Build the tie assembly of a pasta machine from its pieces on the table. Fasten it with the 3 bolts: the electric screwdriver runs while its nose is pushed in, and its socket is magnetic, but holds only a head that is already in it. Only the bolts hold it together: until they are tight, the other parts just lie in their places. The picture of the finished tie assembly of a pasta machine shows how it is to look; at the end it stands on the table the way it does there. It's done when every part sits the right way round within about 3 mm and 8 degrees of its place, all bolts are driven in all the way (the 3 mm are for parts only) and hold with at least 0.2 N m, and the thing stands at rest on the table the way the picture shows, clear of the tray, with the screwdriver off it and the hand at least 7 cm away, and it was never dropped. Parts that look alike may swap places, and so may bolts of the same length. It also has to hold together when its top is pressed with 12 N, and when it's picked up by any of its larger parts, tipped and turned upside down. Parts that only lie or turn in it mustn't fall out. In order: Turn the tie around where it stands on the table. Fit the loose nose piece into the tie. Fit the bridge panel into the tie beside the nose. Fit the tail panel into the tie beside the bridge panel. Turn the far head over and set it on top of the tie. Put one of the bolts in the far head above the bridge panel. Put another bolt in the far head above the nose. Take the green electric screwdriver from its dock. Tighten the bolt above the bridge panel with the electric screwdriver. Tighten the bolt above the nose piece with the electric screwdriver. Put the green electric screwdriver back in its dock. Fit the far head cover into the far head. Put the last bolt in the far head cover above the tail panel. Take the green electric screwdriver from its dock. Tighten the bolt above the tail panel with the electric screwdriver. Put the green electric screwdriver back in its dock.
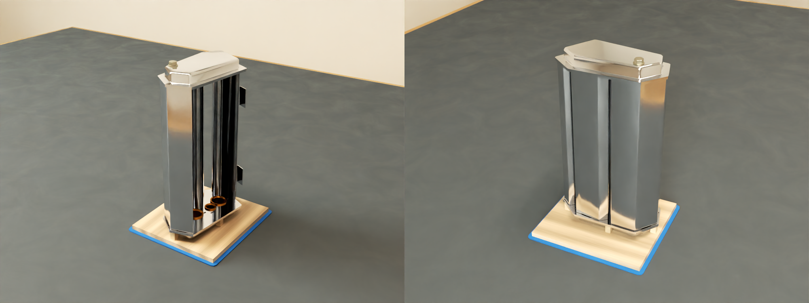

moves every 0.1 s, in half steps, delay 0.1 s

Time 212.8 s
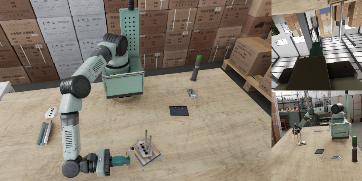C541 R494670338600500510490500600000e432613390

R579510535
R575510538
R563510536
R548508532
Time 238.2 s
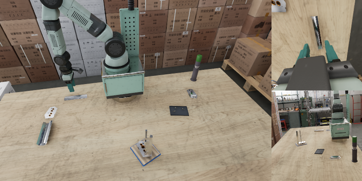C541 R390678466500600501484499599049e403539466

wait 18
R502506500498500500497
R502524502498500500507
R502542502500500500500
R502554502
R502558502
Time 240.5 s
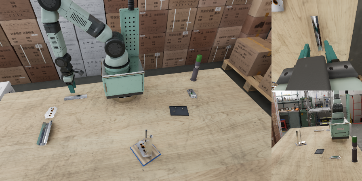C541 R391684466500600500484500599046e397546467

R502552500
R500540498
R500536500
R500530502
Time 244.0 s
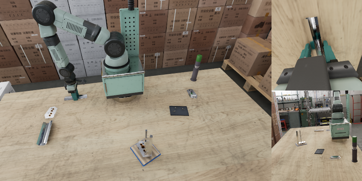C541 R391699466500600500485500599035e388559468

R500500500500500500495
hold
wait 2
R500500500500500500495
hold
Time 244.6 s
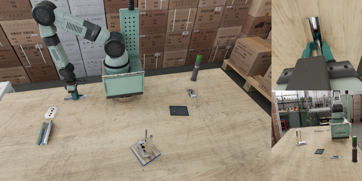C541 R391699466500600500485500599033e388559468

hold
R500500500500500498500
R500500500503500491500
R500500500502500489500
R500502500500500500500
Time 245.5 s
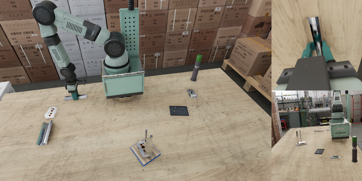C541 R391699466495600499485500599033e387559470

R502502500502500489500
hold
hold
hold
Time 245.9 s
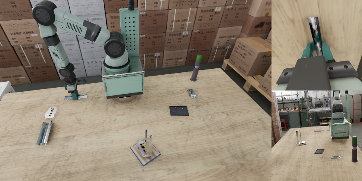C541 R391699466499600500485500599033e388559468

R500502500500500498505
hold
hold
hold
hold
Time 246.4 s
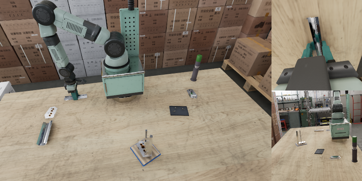C541 R391699466500600500485500599033e388559468

hold
R500502500502500502505
R500500500500500502505
R500500500500500500505
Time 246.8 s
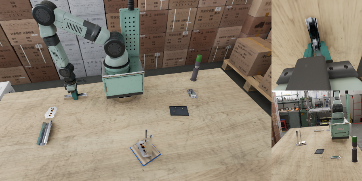C541 R391699466500600500485500599025e388559468

hold
R500502500500500500505
hold
R500504502502500500505
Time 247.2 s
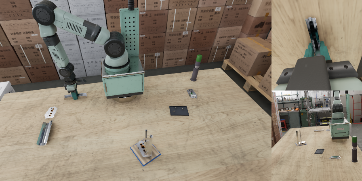C541 R391698465500600499485501599022e388558468

hold
R500504502500500500514
R500504502502500500503
R500504502502498500500
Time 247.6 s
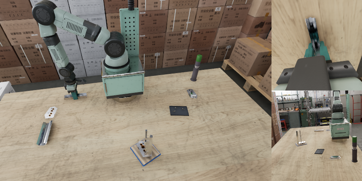C541 R391698465500600499485501599021e388558468

R498500502502498500500
R498494502
R500490500
R500490500
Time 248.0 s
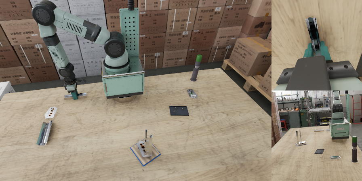C541 R391698466500600501484499599025e388558467

hold
R500498500
hold
hold
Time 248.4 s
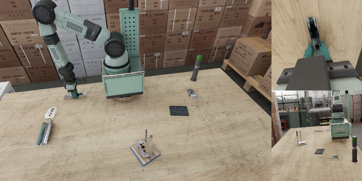C541 R391697466500600501484499599025e389557467

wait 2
R500498498500500500496
R500496498
R502496498
hold
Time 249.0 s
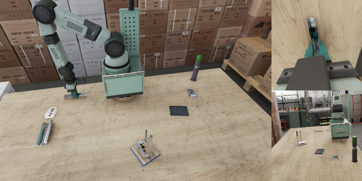C541 R391696465500600501484499599021e389556466

hold
R500500500500500500495
hold
R500500500500500500490
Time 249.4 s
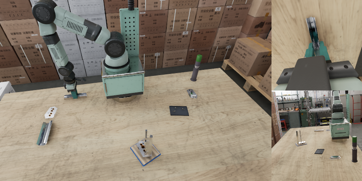C541 R391696465500600501484499599020e389556466

R500500500500500500490
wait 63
R500494500
R500486500
R500476502
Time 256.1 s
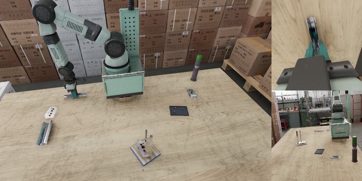C541 R391696465500600501484499599019e390555466

R500468500
R503450493499500496500
R506428487501502494500
R514416473502504488500
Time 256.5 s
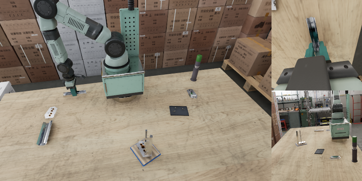C541 R391688465501600501484500599019e395548466

R522414460503506479500
R522416452502508477500
R520414448502508475500
R518416450502508475500
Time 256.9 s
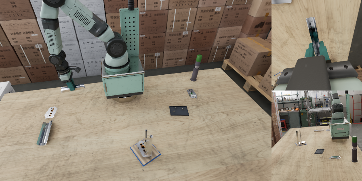C541 R395670457513599502488500599019e411534457

R520414452502508475500
R522414452502508475500
R522418450500508476500
R526416447500508476500
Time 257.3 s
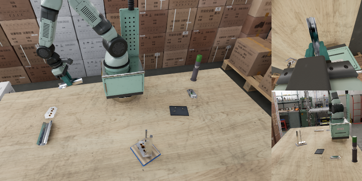C541 R400649445533595502495500600019e426525454

R527416445500508476500
R534424436500508474500
R541434428499508472500
R550450425500508474500
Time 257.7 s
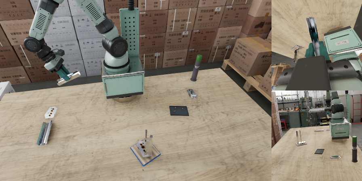C541 R407631432549587500501500600019e432522453

R560466421498508474500
R568480422498508474500
R572490421498508474500
R572496423498508476500
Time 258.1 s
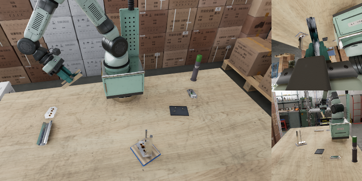C541 R421624416565576496507500600019e433523448

R575498425496508476500e490512475
R577498426496508476500
R575498429496508476500
R578496430496508476500
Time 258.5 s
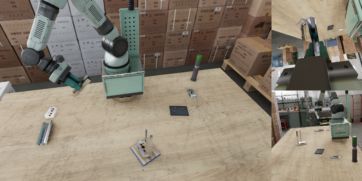C541 R435624402575565491511500599019e432525444

R577494436496510476500
R581496438496510476500
R581498440494508477500
R582500444494508479500
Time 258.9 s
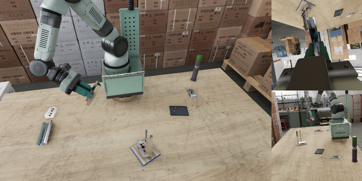C541 R452623387585551485517500598019e431528437

R586502447494508477500
R589506451494510477500
R588510457494510477500
R589516465494508479500
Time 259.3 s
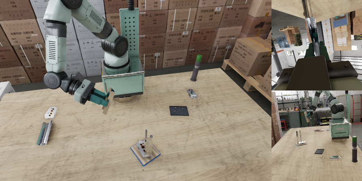C541 R473623375592533478524500597019e431535427

R592522470494508477500
R593524474492508477500
R595524476492508479500e489558445
R591524477493508481500
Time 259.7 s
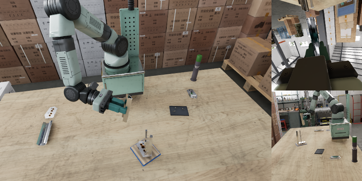C541 R494627368595515472529500596019e429545415

R586522480495508481500
R566518483495508485500
R548514486496506488500
R525510494497502494500
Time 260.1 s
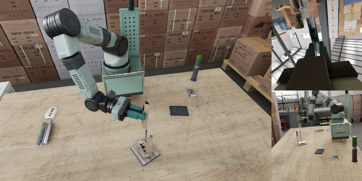C541 R509631364594503467533500594019e430555407

R510504498
hold
hold
hold
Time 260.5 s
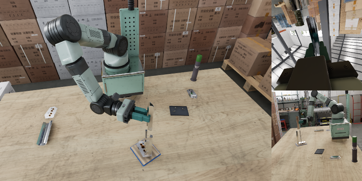C541 R513632363594500466534500594019e431558404

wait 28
R500512500
R502530500
R502544502
R500550502
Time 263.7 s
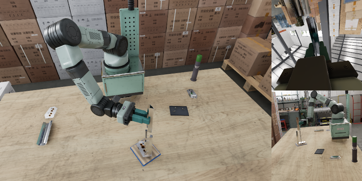C541 R513637364594500466534500594019e430563402

R500556500
R500556498
R500546500
R500532500
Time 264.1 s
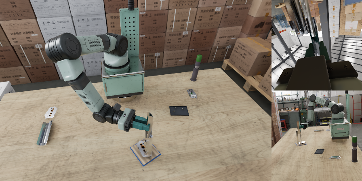C541 R513649363594500466534500594019e429574397

R502524500
R500522500
R500530500
R500542500
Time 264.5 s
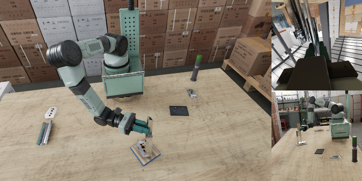C541 R513655364594500466534500594019e429579395

R500552500
R498558500
R498554500
R500546500
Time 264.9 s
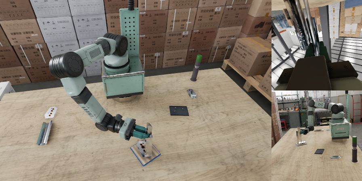C541 R513666364594500466534500594019e429591392

R500532500
R500522500
R500514500500500498500
R500508500
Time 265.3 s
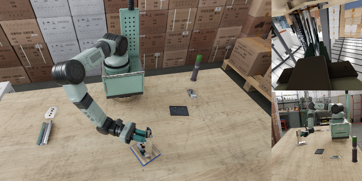C541 R513672364594500466534500594019e429595392

R500506500501500496500
R500504500501500494500
R500504498499500492500
R500502498499502494500
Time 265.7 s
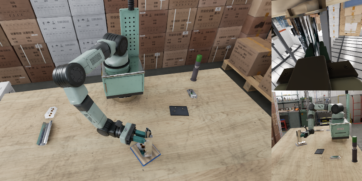C541 R513673363594495466534499594019e429600391

R502502500
hold
hold
hold
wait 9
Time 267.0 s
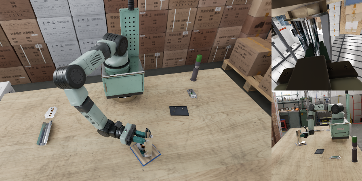C541 R513673363594494465535498594019e429601391

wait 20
R500502498
R500504498
R500504500
R500504500
hold
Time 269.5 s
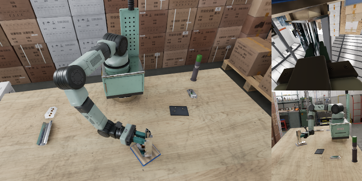C541 R513674363594494465535498594019e429602391

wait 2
R500502500
hold
R500502500
R500502500
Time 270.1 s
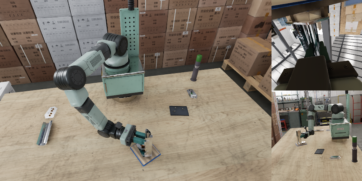C541 R513675363594494465535498594019e429602391

R500504500
R500500500
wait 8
R500502502500498500500
hold
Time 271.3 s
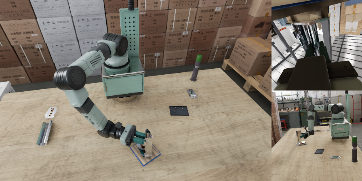C541 R513675363594494465535498594019e429602391

R501502504
hold
R501502504
hold
